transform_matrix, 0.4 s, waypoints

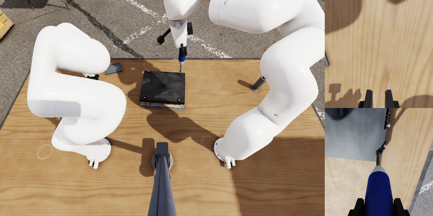R 503 -103 261, 1 -26 -96, 100 4 0, 36. L 420 364 152, 1 0 -100, -100 -10 -1, 15. Head 0 63. Camera -97 0 788, 45 0 -89, 0 -100 0
right matrix: -0.037 0.999 0.009 0.503 0.964 0.038 -0.263 -0.103 -0.263 -0.001 -0.965 0.261; gripper: 0.036
left matrix: 0.095 -0.995 0.007 0.420 -0.995 -0.095 -0.003 0.364 0.004 -0.007 -1.000 0.152; gripper: 0.015
head: -0.001 1.100

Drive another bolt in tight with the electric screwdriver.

right matrix: -0.036 0.999 0.013 0.503 0.964 0.038 -0.263 -0.105 -0.263 0.003 -0.965 0.272; gripper: 0.000
head: -0.003 1.100
